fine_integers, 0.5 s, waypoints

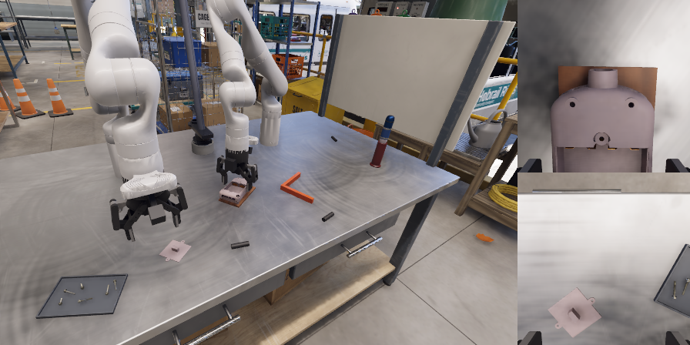R 580 -331 142, 0 0 -100, 0 -100 0, 85. L 382 -24 46, 0 1 -100, 82 57 1, 85. Camera 1053 -381 554, -71 47 -52, 52 85 6
58031,-33089,14208,-31393,23,16,8540,38199,-2365,4568,-14645,-27786,-95,8540

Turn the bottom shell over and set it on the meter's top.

58041,-33075,14211,-31392,19,18,8540,38155,-2355,4260,-14635,-27803,-69,6037
